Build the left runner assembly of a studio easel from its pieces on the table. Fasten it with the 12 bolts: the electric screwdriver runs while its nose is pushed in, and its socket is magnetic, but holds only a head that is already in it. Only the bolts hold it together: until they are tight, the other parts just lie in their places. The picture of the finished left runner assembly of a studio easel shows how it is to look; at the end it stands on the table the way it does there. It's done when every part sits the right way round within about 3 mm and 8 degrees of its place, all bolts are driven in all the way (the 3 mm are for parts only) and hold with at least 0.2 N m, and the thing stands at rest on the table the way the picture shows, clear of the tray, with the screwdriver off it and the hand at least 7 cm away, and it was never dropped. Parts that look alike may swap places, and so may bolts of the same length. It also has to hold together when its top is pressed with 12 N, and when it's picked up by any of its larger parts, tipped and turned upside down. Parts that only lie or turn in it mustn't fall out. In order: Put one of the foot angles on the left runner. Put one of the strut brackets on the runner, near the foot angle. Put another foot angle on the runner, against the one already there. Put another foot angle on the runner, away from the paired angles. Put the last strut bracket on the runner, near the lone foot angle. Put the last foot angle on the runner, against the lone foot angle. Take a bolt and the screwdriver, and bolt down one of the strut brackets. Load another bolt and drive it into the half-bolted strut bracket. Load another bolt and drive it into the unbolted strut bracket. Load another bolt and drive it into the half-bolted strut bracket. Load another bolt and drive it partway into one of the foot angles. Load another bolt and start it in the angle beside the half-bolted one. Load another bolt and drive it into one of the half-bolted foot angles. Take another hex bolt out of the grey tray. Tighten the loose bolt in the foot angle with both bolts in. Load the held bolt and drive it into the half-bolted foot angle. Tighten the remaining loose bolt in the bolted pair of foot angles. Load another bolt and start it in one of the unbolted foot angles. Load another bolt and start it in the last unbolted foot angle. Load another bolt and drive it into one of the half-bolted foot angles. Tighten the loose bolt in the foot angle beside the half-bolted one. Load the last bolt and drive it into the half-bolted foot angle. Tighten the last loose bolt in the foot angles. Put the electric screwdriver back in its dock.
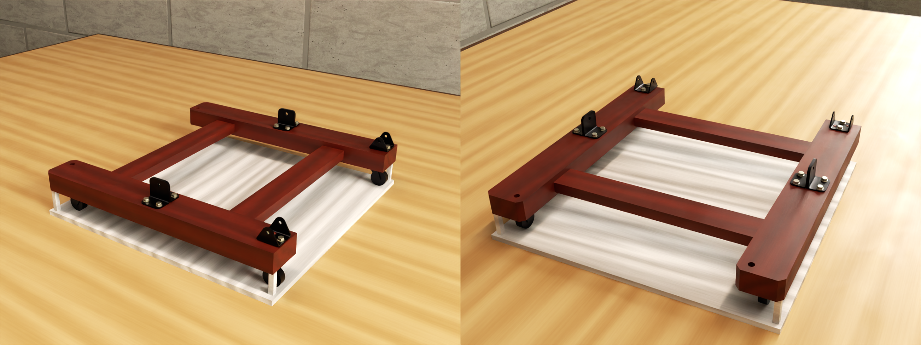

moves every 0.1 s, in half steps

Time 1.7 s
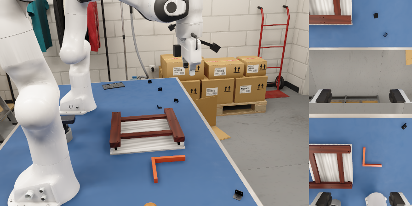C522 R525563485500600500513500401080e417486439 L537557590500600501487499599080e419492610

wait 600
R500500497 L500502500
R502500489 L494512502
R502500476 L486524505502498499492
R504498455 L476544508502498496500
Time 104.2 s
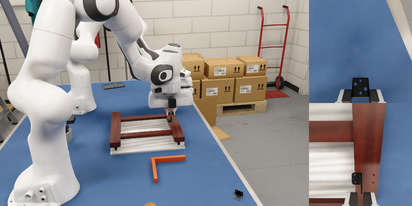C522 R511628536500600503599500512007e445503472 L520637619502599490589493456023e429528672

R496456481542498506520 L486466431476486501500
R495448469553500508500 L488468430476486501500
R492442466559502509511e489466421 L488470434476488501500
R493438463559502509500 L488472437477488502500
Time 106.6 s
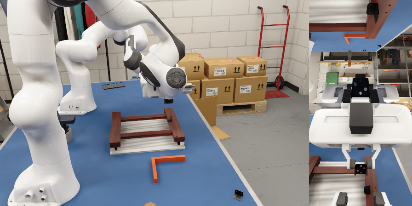C522 R505599526489550586599500513036e435490447 L504601538511550414599499513023e442546671

hold
hold
hold
L500500500
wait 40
R500502503
R500504510
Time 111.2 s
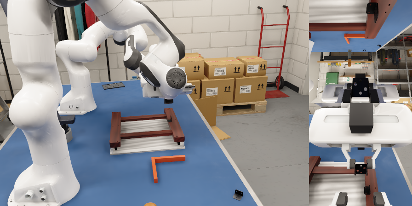C522 R505599527489550586599500513036e436490447 L504601538511550414599499513023e442546671

R498510521
R495516534
R493520540
R493518538
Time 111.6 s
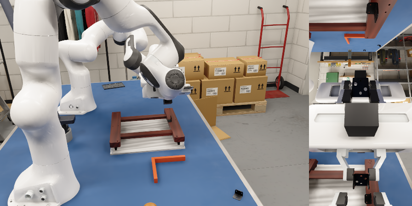C522 R504603534488550586599500513036e440492449 L504601538511550414599499513023e442546671

R497514527
R500506517
R499504508499500498500
hold
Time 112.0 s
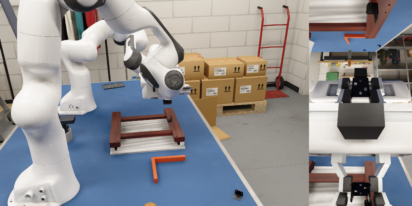C522 R504604537489551586599500513036e442493451 L504601538511550414599499513023e442546671

hold
hold
R500500500500500500484
hold
hold
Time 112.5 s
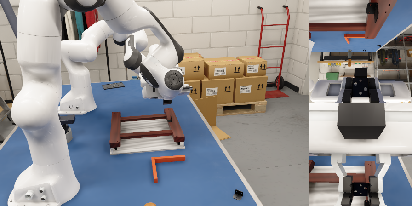C522 R504604537489551585599499513023e442493451 L504601538511550414599499513023e442546671

hold
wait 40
L500500500500498500517
hold
hold
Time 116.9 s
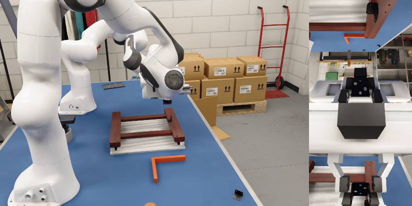C522 R504604537489551585599499513023e442493451 L504601538512550414599499514038e442545670

hold
hold
hold
L500498503
L500494510
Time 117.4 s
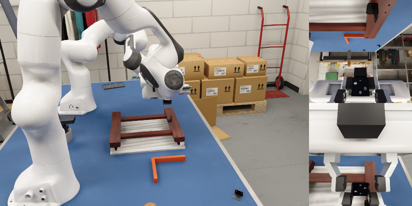C522 R504604537489551585599499513023e442493451 L504601538512550414599499514040e442545671

L498488521
L497482532
L495482536
L495488531501500502500
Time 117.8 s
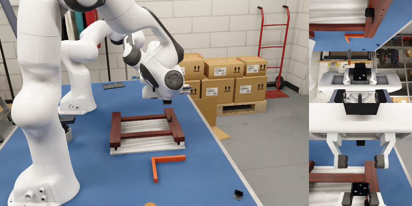C522 R504604537489551585599499513023e442493451 L503598545512550414599499514040e436546676

L497496530505498506503e473502520
R504500502496500501500 L497504537507494512500
R506500501494500499500 L498510554510490517495
L496512568513488520500
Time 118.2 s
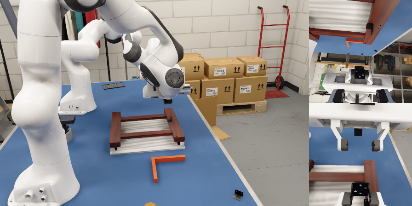C522 R504604537489553584599499513023e442493451 L502599554512556418598508519043e429544680

R502504506492500499500e504502499 L499516580514486522489
R505514521476500498500 L499520583515486524500
R509524538462500496500 L499522580517484523500
R509532553451502494500 L501522576515484521500
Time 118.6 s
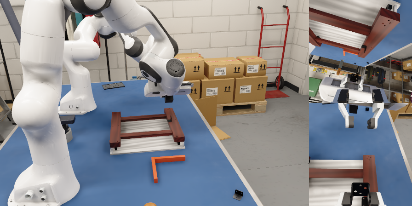C522 R506607541489565575599501514023e444495453 L502602569511565425593520531032e418537684

R508538561446502490500e511524562 L501522572514484519495
R506538565444500489500e498528578 L498522568513484518500
R506538565447500489500e487532587 L497520567515486517497
R507540567444502489500e481540596 L498522571515484517500
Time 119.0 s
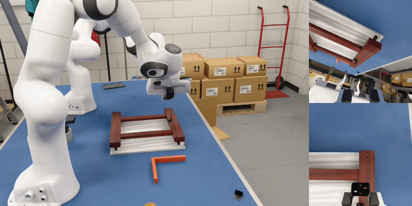C522 R508615554492589544599502513023e446501468 L502607584510574433585528544024e410531683

R507546570442500488500 L500524577516482518500
R508544561446500488500 L498524581516480518500
R508542548454500489500 L495522581516478518495
R505532534470500493500 L495522581516478518500
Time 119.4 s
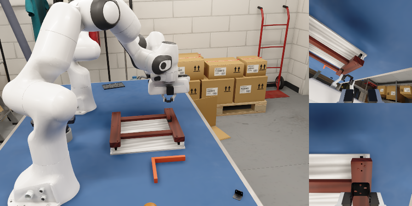C522 R509625568499600505599500512023e444512486 L501613603508583445572534561019e403524681

R501524519484500495500 L495522581516480515497
R503510508493500498500 L495524581516480515500
R500504503497500500500 L497524580516478515500
L498524581518476514500
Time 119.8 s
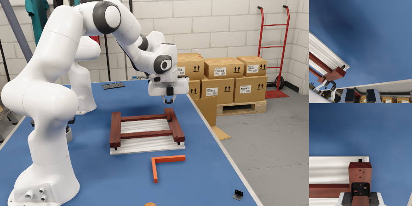C522 R510627569501600499599500512023e444517491 L501618620506590456557533575016e400517677

L499522583518476514496
L499522583517476513500
L501522582518476511500e507480480
L499520580518476511500
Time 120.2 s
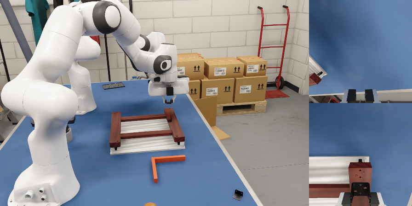C522 R510627569501600500599499512023e444517491 L500622636505594467541528587012e400512672

L499518580517476510500
L498520578519476509500
L498522578519476509500
L498522578518476507500
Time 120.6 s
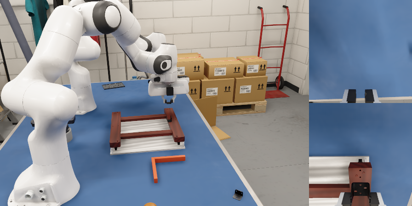C522 R510627569501600500599499512023e444517491 L500627655503598481520518596012e404508668

L498522581519474506500
L498524578519474506500e520500493
L498526578519476506500
L498530568515478504500
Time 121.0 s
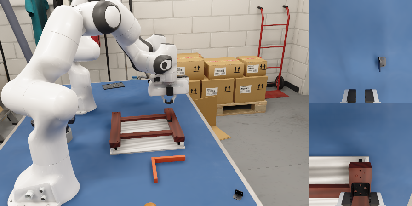C522 R510627569501600500599499512023e444517491 L500633672501600495501505600012e408508666

L500530554514482502500
L499528536510488503500
L500522520506494501500
L499512508
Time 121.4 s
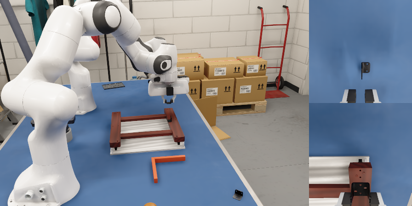C522 R510627569501600500599499512023e444517491 L500638679500600500493500600012e412511668

hold
hold
hold
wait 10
R500506500
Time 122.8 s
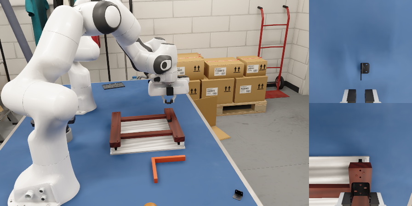C522 R510627569501600500599499512023e444517491 L500638679500600500493500600012e412511668

R500514500
R500524500
R501530502
R498528501500498500500
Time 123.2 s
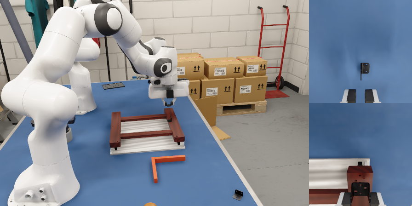C522 R510631569501600499599499512023e445519492 L500638679500600500493500600012e412511668

R500520500
R500508500
R500506497
R499506498
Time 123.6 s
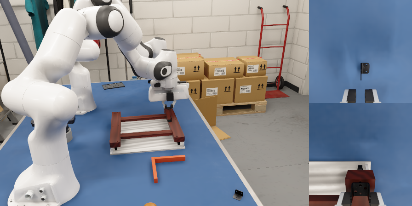C522 R510634569501600500599499513023e445520493 L500638679500600500493500600012e412511668

hold
R500504500
R500502500
hold
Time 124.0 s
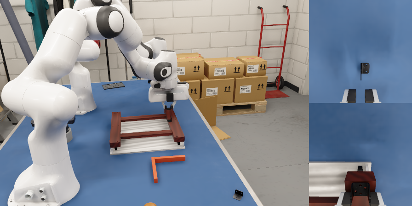C522 R510635569501600500599499513023e445521493 L500638679500600500493500600012e412511668

R500504500
hold
R500502500500500500515
R500502500500500500508
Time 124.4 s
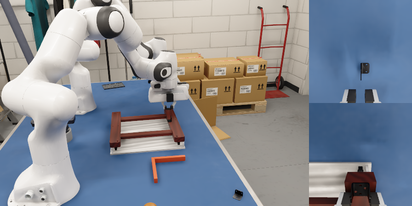C522 R509636569501600500599500513031e445521493 L500638679500600500493500600012e412511668

hold
hold
R500498500
hold
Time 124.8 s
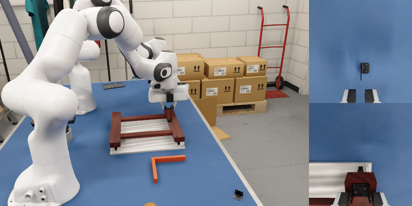C522 R509636569501600499599500513031e445521493 L500638679500600500493500600012e412511668

hold
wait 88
L500504500
L498510501
L497518500
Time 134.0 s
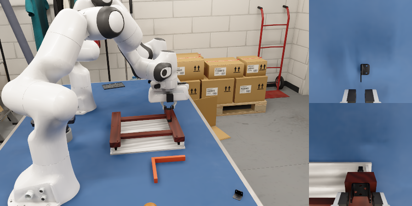C522 R509636569501600499599500513031e445521493 L500639679500600500493500600012e412512668

L494526499500498500500
L494528499
L497520500
L500512500e502510509
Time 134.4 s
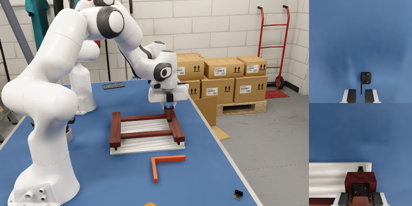C522 R509636569501600500599500513031e445521493 L499644679500600500493500600012e414514670

L501508502
L500510503
L500510500
L500510500
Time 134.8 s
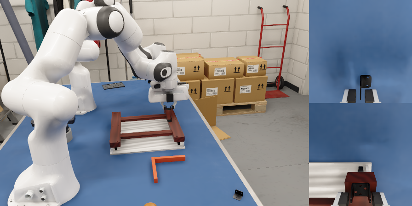C522 R509636569501600500599500513031e445521493 L499646680500600500493500600012e415516671

L500508500
L500508500
L500508500
L502508499
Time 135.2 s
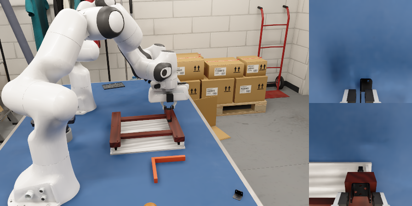C522 R509636569501600499599500513031e445521493 L499648680500600500493500600012e416517672

L502508499
L500506500
L500504500
hold
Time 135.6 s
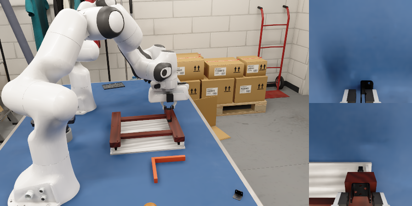C522 R509636569501600499599500513031e445521493 L499649679500600500493500600012e416518672

L500500500
L498500501500500500488
hold
hold
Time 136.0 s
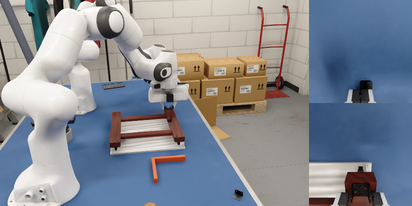C522 R509636569501600500599500513031e445521493 L499649680500600500493500600001e416518672

hold
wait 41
R500494500 L500494500
R500486500 L499486498
R500476500 L502464496500504500500
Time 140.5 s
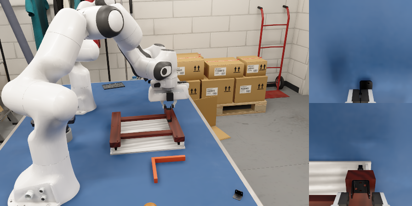C522 R509634569501600500599499513031e445520493 L499648679500600500493500600001e416517671

R500472500 L504442492500510500500
R502472496500506500500 L505424484502516499500e469456471
R506476488500512500504 L502416476500520500500
R512478469498526501500e488482491 L504414462500524500500
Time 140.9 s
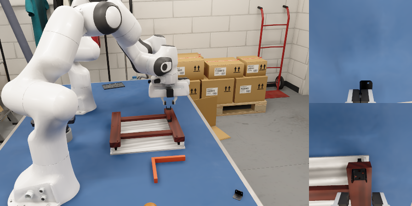C522 R510628567501600499600500506032e444517491 L500631675501600501506499600001e410508665

R519476451498544501500 L508416447500526500500
R526478434497558502500 L509432431498528501500
R533484421496566501500 L509450421498528501500e487470460
R536492411496568501500 L510470413500526503500
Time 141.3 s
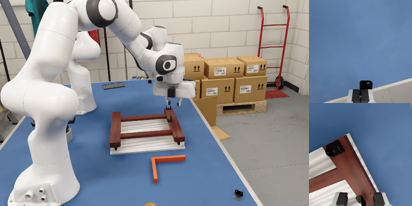C522 R515624555499600498595500469035e442512487 L501619662501600500523499597001e405499655

R535498407496570501500 L513484406501526502500
R537498403494570499503 L514494400500528500500e514494485
R535498407494568499500 L514498400499528498500
R537498408494568499500 L515500399498526501500
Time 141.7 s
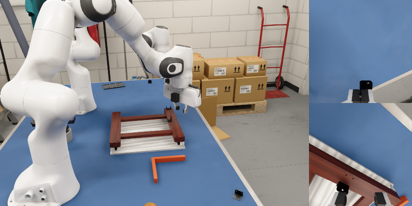C522 R523624535498600496567499425038e442508482 L503616642501600501542499591001e408497650

R537500405493570500497 L517500398500526500500
R535498407492570499500e501494492 L515500399500526500500
R534500408493568498500 L514498400500526500500
R533502406493568498500 L512496402499528498500e528510497
